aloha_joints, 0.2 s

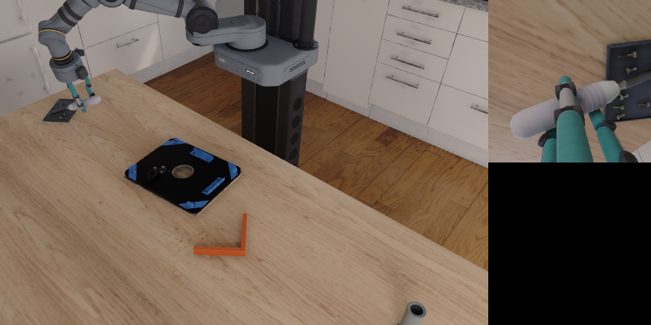R joints 31 4 60 70 -31 66 -119, 522 -378 812, -19 -10 -98, 94 -29 -15, 45. Torso joints 731. Base. Camera 1132 963 1651, -57 -52 -64, -67 74 0
[0.547, 0.063, 1.041, 1.226, -0.539, 1.157, -2.075, 0.35, 0.731, 0.000, 0.000, 0.000]

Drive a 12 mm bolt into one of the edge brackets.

[0.544, 0.063, 0.988, 1.276, -0.527, 1.166, -2.085, 0.24, 0.731, 0.000, 0.000, 0.000]
